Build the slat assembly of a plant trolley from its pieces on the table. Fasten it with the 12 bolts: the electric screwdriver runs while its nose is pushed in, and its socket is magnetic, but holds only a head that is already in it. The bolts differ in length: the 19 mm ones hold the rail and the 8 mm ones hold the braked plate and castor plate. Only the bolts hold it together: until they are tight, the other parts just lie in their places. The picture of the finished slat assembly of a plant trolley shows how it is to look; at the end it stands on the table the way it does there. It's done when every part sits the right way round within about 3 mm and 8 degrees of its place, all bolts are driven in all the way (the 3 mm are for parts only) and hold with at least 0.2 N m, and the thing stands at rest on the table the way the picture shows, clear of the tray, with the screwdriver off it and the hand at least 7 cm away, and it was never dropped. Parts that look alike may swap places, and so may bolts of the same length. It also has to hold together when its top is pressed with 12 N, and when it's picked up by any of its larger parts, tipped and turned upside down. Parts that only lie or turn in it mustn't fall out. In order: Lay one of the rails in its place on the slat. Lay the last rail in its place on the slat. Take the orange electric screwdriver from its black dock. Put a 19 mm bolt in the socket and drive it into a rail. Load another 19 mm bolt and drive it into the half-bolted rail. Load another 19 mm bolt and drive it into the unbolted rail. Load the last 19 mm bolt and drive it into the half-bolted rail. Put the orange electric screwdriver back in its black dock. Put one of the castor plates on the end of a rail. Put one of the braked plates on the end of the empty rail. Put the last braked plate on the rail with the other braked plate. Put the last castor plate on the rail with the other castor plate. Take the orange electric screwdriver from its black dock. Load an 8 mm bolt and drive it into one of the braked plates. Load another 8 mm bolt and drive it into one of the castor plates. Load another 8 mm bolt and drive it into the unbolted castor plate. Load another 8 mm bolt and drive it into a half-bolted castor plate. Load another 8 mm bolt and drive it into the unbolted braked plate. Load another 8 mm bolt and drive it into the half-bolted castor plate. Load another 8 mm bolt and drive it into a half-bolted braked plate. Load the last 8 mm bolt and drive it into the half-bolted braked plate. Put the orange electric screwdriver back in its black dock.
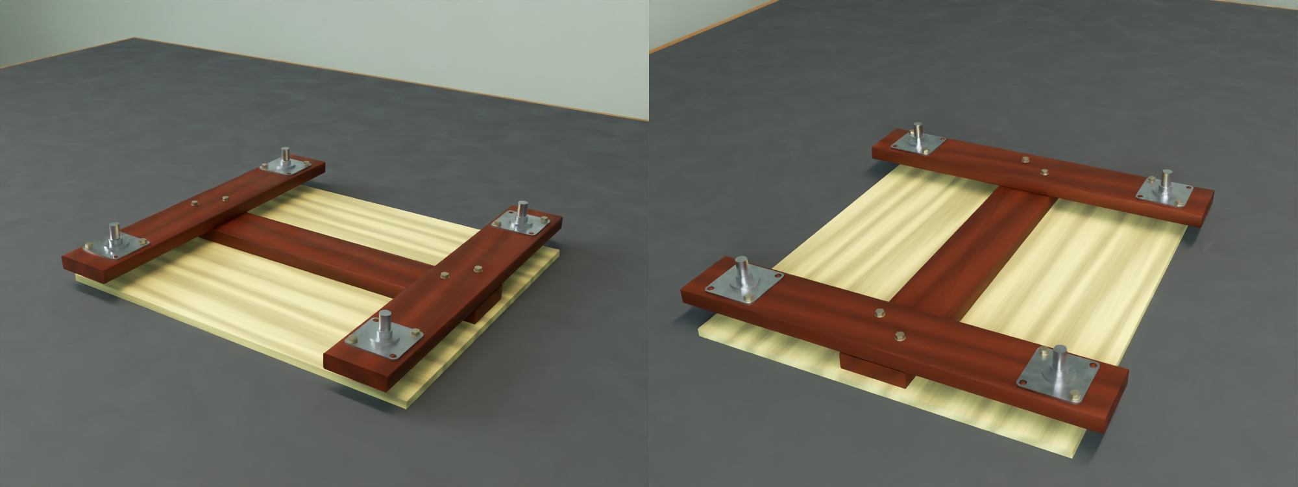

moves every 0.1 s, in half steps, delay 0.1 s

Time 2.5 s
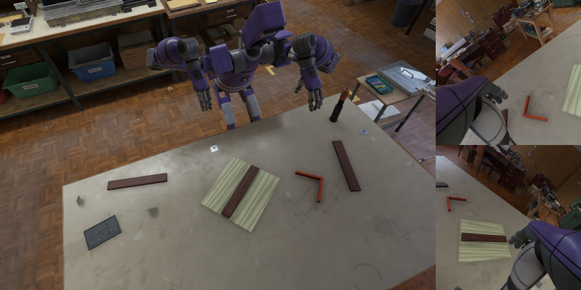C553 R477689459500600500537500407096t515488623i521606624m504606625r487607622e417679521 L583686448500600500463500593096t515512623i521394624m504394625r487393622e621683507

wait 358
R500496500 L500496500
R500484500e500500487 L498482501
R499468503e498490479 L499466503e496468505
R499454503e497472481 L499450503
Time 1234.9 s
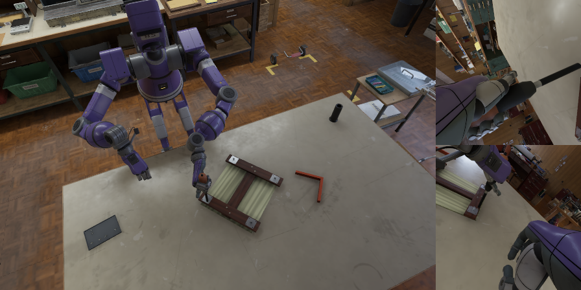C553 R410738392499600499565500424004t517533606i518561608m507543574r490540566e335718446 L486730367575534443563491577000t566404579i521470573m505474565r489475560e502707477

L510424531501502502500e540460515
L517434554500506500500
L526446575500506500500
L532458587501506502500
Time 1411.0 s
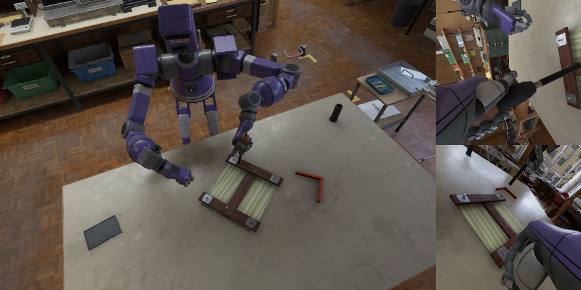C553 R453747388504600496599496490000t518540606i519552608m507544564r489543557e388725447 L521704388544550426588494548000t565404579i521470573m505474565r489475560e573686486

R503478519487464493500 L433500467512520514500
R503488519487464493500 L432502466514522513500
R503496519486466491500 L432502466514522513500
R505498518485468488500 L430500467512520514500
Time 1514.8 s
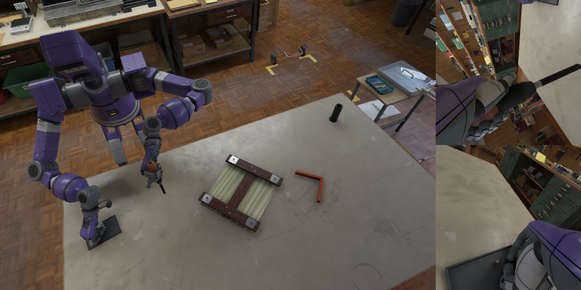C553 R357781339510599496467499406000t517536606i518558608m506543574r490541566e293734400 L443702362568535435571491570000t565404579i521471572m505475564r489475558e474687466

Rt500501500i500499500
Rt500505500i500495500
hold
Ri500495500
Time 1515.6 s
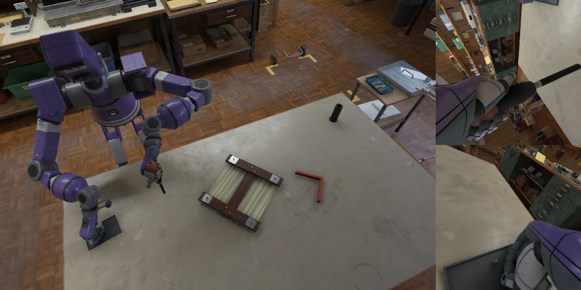C553 R356781340510599496467499406000t517540606i519553608m506543574r490541566e292734400 L443702362568535435571491570000t565404579i521471572m505475564r489475558e474687466

Rm500500497
Rt500504498m500500497r500500497e543570561
Rm500500497r500500497
Rm500500497
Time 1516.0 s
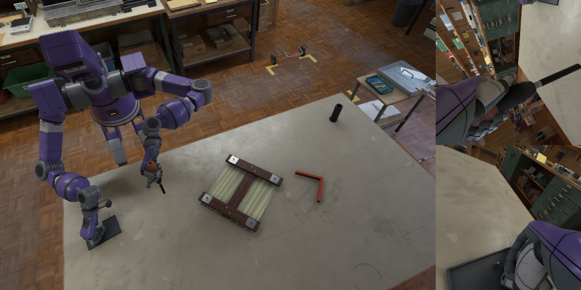C553 R357781340510599497467500405000t518540606i519553607m506543570r490541563e295740404 L443702362568535435571491570000t565404579i521471572m505475564r489475558e474686466

Rm500500497r500500497
Rm500500497
R500498500m500500497r500501497
R500492500i500497499m500500497
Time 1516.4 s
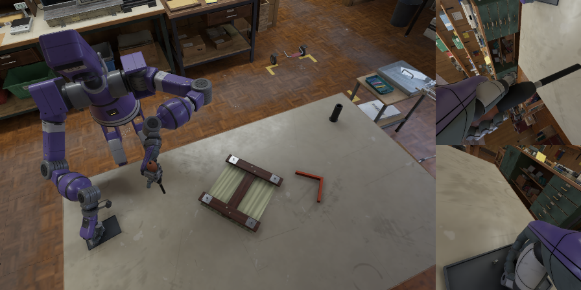C553 R356781340510599496467500406000t518540606i519553607m506544567r490541559e298743408 L443702362568535435571491570000t565404579i521471572m505475564r489475558e474686467

R500486500m500501498r500501498
R500480500r500501499
R498474501
R498472501
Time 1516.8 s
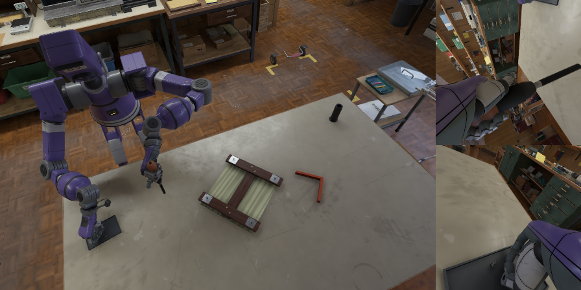C553 R356778340510599496467500406000t517540606i519553608m506544564r490542557e297743408 L443702362568535435571491570000t565404579i521471572m505475564r489475558e474686466

R500480500t501503498
R500486500
hold
hold
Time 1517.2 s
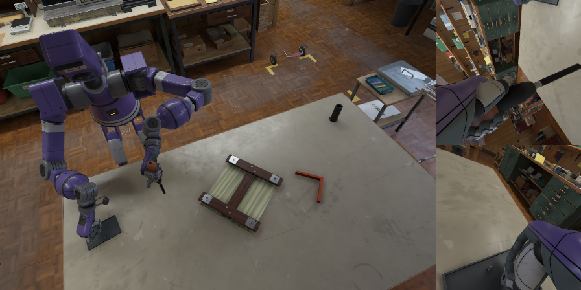C553 R356774340510599496467500406000t518540606i519553608m506544564r490542557e297742407 L443702362568535435571491570000t565404579i521471572m505475564r489475558e474686467

hold
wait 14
Rt500503499
hold
Ri501497498
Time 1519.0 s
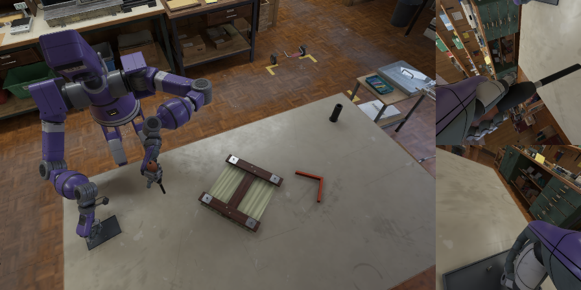C553 R356774340510599496467500406000t518540606i519553608m506544564r490542557e297742406 L443702362568535435571491570000t565404579i521471572m505475564r489475558e474686466

hold
hold
hold
hold
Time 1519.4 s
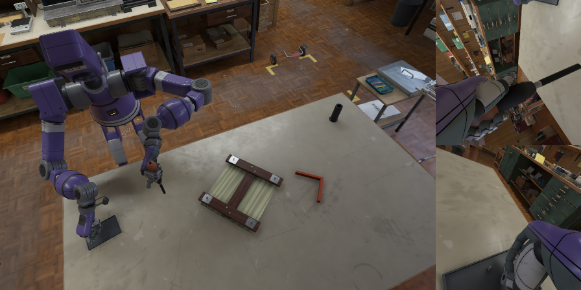C553 R356774340510599496467500406000t518540606i519553608m506544564r490542557e297742406 L443702362568535435571491570000t565404579i521471572m505475564r489475558e474686466

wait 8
R500492500
R500482500 L496498497501502502500
R504466503500494500500 L495498496502502504500
R507452505499486503500 L495498496502502504500
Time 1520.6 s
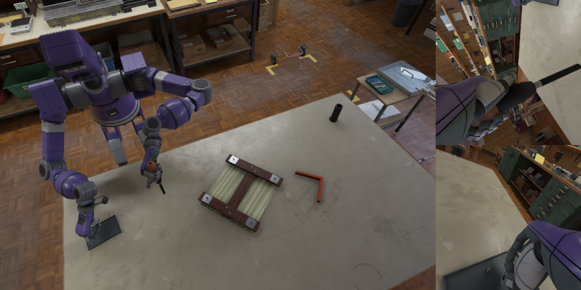C553 R356772340510599496467500406000t518540606i519553608m506544564r490542557e298741406 L443702362567535435572491569000t565404579i521471572m505475564r489475558e474686466

R509448509497476504500 L494500497502502504500
R511456512498468505500e480480483 L493500495504504503500
R514462513497464506500 L490500494505504504500
R515466510497462506500 L489500492503504505500
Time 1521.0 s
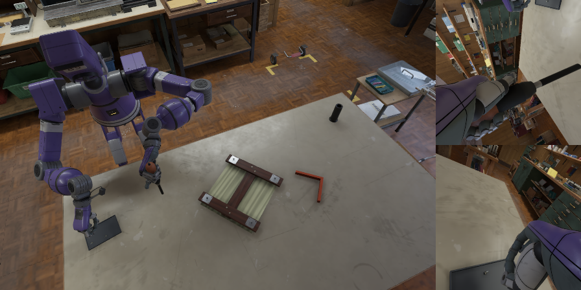C553 R358762342507600496486497401000t518540606i519553608m506544564r490542557e295738403 L441703360565538434573491567000t565404579i521471572m505475564r489475558e474686465

R515470510498462505500 L488500490504506507500
R516470510498462505500 L487500489506506508500
R516468510497462506500 L486498487506508508500
R515468510497462506500 L483500484506508508500
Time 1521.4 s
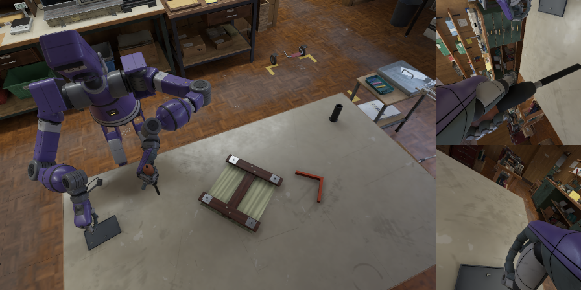C553 R362755344503600495514495401000t518540606i519553608m506544564r490542557e292734401 L439703358561543433576493564000t565404579i521471572m505475564r489475558e473685464

R515472512497462504500 L482502482507508510500
R514474513497462504500 L482502482507510510500
R514476513496462505500 L482500482506510511500
R514478513496464505500 L483498484506510511500
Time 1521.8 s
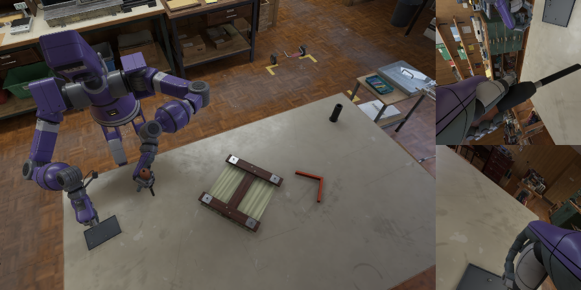C553 R364750346501600494538494408000t518540606i520553608m506544564r490542557e289731399 L435704355554549432580494559000t565404579i521471572m505474564r489475558e472684461

R514480513495464503500e485480492 L482498482507510510500
R515482512495462503500 L482498482507510510500
R513484511495462503500 L482498482507508510500
R514486513495462503500 L482498482507508510500
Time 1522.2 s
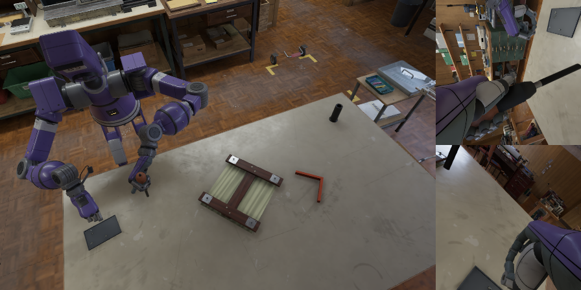C553 R368745349500599489565492425000t518540606i520553608m506544564r490542557e286727397 L430704350545556430585498553000t565404579i521471572m505474564r489475558e470683457

R513490511495462503500 L481498481507510510500
R513492511494462501500 L481498481507510510500e489490483
R512496510496462500500 L481500481506510511500
R513498511496462500500 L482500482506510511500
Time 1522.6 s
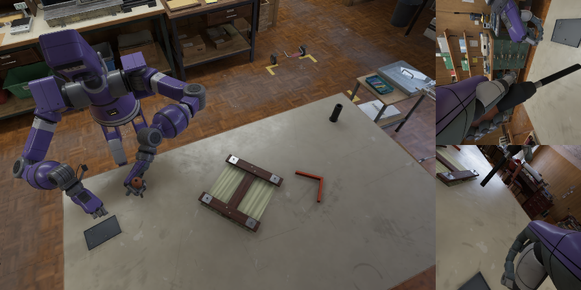C553 R370743351501599486582491444000t518540606i520553608m506544564r490542557e284724396 L427704347537562431588501547000t565404579i521471572m505474564r489475558e468682453

R513500511493462499500 L482502482507510510500
R513498511492462497500 L481498481507508510500
R511498512492464497500 L480500483507508510500
R511498512492464497500 L482500482507508510500
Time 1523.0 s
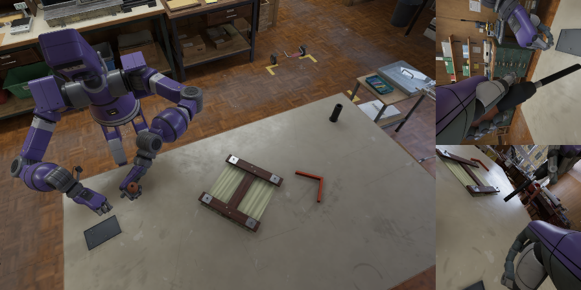C553 R374743354507598481595488473000t518540606i520553608m506544564r490542557e283722396 L422705342527568431591506541000t565404579i521471572m505474564r489475558e465682449

R514498513489464497500 L483500484506508508500
R514500513489464492500 L484500486506508508500
R511500512489464492500 L485502488505508509500
R510498511488464490500 L486500487505508509500
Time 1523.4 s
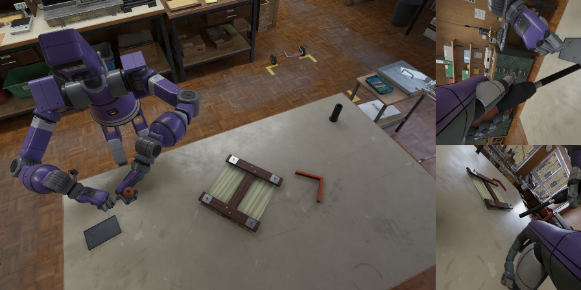C553 R377742356516596477599484500000t518540606i520553608m506544564r490542557e283722396 L418705339518572433593509536000t565404579i521471572m505474564r489475558e462683444

R511498512487466489500 L486500487505506506500
R511498512486466487500 L487500489505506506500
R510498511487468484500 L486500491503506505500e489498488
R510500511487468484500 L487502493503506505500
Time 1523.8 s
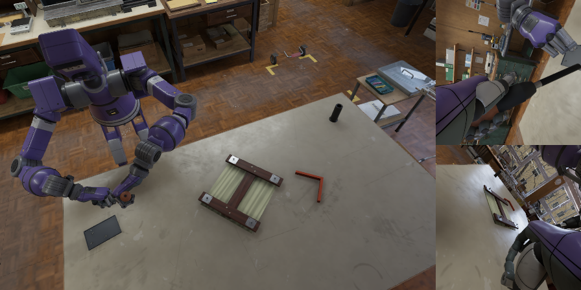C553 R380742358530592473593477527000t518540606i520553608m506544564r490542557e282723397 L415706336511575435594513531000t565404579i521471572m505474564r489475558e458684441

R509500513486468482500 L488502495505504504500
R508498511485470481500 L489504497505502504500
R507496510485470481500 L487506498504504503500
R509498509485470481500 L487506498
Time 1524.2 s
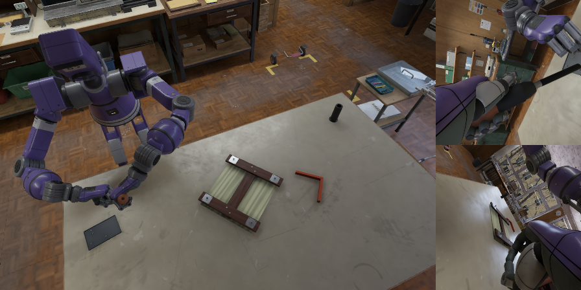C553 R382741361549583474581469550000t518540606i520553608m506544564r490542557e283726399 L412707335507577436595515529000t565404579i521471572m505474564r489475558e456685439

R511498508487470480500 L487506500502502504500
R509500509487470480500 L488508504
R509498509485472481500 L489508506
R510498511485472481500 L490508507
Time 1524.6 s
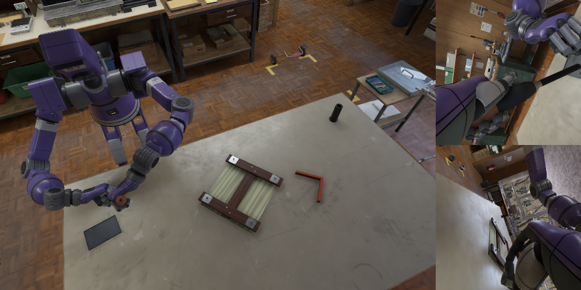C553 R385740363564574478564464568000t518540606i520553608m506544564r490542557e286730400 L410709335505577437595516528000t565404579i521471572m505474564r489475558e455686438

R511498508488474481500 L490508507
R509498504490478485500 L491506505
R506498503492482489500 L493504504
R505500504494486492500t501503499 L496502505
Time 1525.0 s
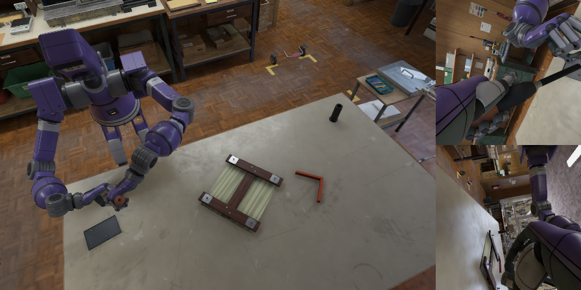C553 R387739365577562485545464582000t518540606i520553608m506544564r490542557e292733400 L407710336505577437595516528000t565404579i521471572m505474564r489475558e456687438

R504500503495490494500 L497500504
R502500504495494496500 L497500504
hold
R500502500500498500500
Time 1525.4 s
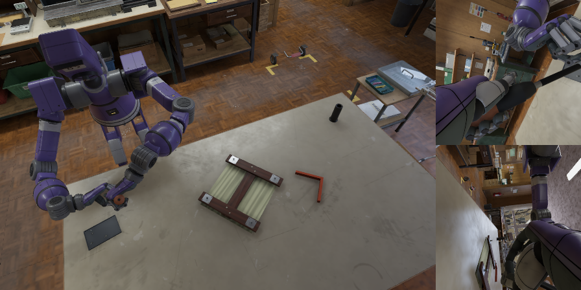C553 R388739366581558489536465587000t518540606i520553608m506544564r490542557e294733400 L407711337505577437595516528000t565404579i521471572m505474564r489475558e456687438

hold
R500500500
hold
hold
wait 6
